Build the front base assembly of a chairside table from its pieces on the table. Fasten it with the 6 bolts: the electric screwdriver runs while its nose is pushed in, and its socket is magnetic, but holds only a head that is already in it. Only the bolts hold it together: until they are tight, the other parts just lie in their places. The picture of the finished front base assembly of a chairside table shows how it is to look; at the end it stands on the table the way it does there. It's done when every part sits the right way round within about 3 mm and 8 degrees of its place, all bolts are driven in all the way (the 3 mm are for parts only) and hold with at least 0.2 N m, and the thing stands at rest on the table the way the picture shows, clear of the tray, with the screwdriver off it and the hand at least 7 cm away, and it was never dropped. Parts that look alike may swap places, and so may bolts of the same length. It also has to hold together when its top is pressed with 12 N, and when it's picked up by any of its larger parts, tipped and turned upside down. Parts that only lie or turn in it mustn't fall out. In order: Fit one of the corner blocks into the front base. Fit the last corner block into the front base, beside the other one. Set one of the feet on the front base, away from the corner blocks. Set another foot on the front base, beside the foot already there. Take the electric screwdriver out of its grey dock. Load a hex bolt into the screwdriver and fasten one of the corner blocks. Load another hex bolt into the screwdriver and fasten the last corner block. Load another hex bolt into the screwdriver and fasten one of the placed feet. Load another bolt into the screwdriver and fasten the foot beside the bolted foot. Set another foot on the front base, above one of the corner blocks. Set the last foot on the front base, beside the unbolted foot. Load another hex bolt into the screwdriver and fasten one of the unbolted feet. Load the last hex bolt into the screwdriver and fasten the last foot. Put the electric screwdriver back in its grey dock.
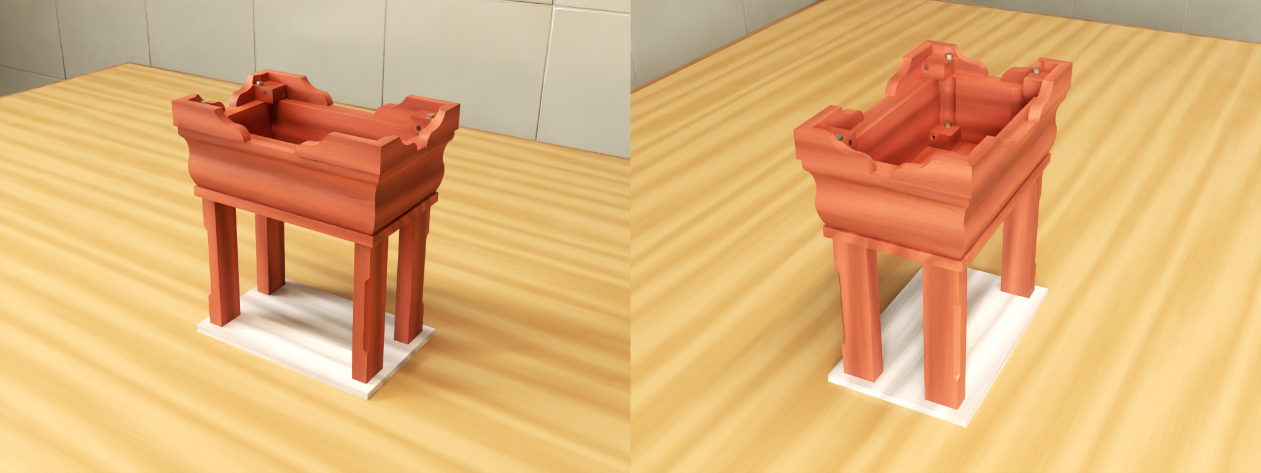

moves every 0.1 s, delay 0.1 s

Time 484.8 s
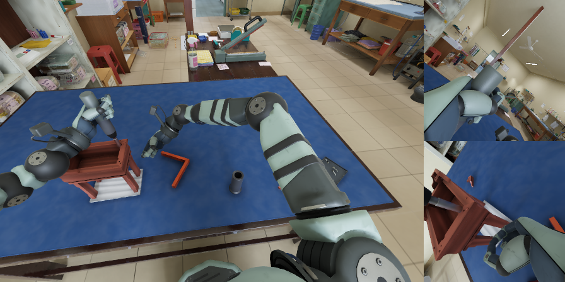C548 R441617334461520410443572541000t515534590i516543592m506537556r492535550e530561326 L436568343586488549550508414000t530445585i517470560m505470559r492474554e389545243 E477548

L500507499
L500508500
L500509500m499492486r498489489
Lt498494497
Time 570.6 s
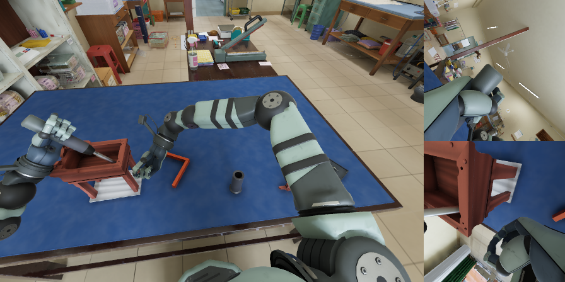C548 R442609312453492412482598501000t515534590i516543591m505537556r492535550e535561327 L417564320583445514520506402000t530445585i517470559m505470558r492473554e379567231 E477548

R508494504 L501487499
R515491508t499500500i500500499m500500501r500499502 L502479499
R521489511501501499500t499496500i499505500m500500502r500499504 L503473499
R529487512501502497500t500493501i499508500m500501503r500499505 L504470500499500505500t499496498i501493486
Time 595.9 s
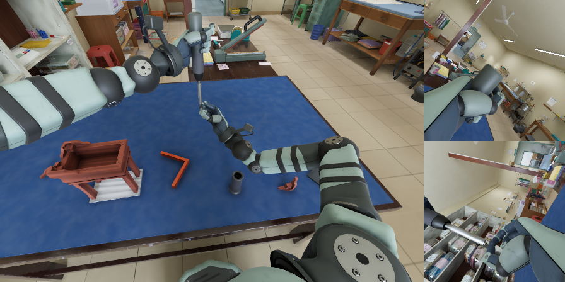C548 R488582359422439489486500599000t515533591i516543591m506537557r492535550e582589319 L503534361598492517517505402000t530445586i516470559m505470558r493473554e426531268 E477548

R501498499502500492500
R501498499502499492500
R501498499502494492500 Li502493487
R500499499502491493500
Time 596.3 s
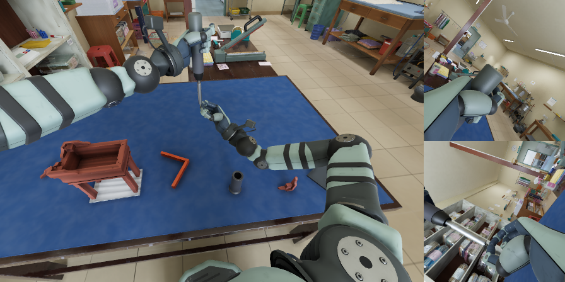C548 R488582360416448485484498599000t515533591i516543591m506537557r492535550e586586318 L503534361598492517517505402000t530445586i516470559m505470558r493473554e426531268 E477548

R501499499502498496500
R500499498501508499500
R500499497500513500500
R499499497500512500500 Lr498489491
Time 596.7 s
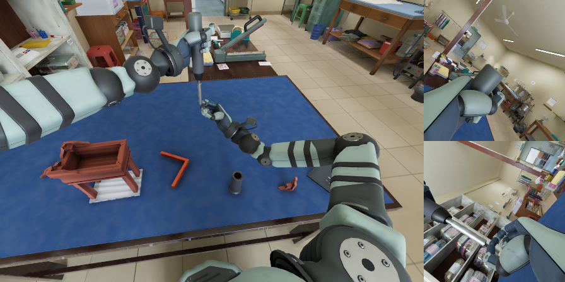C548 R489582360413453487486497599000t515533591i516543591m506537557r492535550e588583317 L503534361598492517517505402000t530445586i517470559m505470558r493473554e426531267 E477548

R499498498500504500500 Lm499491488
R499499499500496500500
R500500499500495500500
R500501499500497500500 Lm500491488r499489491
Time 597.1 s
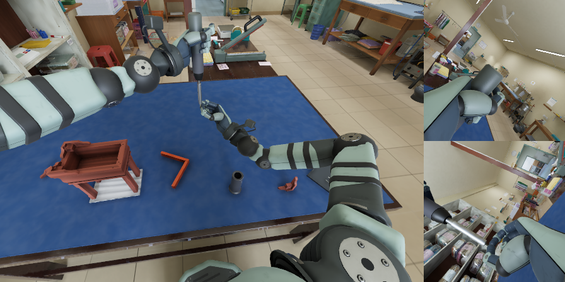C548 R489582360412453490490497599000t515533591i516543591m506537557r492535550e587584317 L503534361598492517517505402000t530445586i517470559m504470558r492473553e426531267 E477548

R500502498500498500500
R499504498 Li501493487
R499505498
R500506498
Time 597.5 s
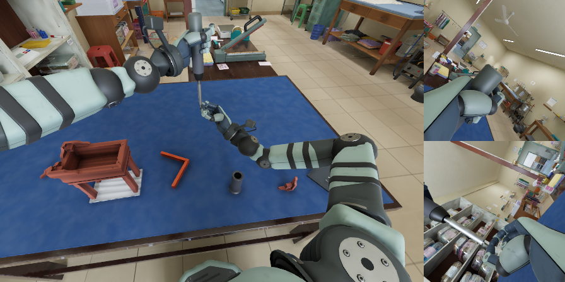C548 R489584360413453488487498599000t515532591i516543591m506537557r492535550e587584317 L503534361598491517517505402000t530445586i517470559m504470558r492473553e426531268 E477548

R500506499 Lm501491488
R500505499 Lr500489491
hold
R500500498
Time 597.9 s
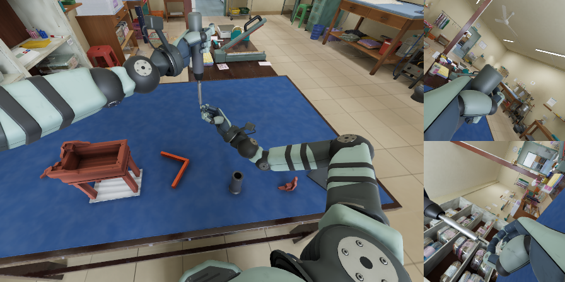C548 R489586360413453488487498599000t515534590i516542591m506537557r492535550e586585317 L503534361598491517517505402000t530445586i516470559m505470558r492473553e426531267 E477548

hold
hold
Re479474515
Lr499489491
hold
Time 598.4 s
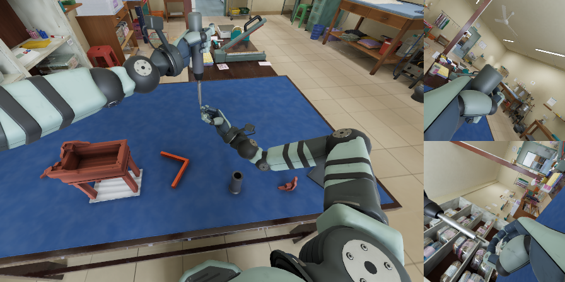C548 R488587360413453487487498599000t515534590i516542591m506537557r492535550e584582319 L503534361598492517517505402000t530445586i516470559m505470558r493473553e426531268 E477548

hold
R500499498 Li502493487m500491488
hold
hold
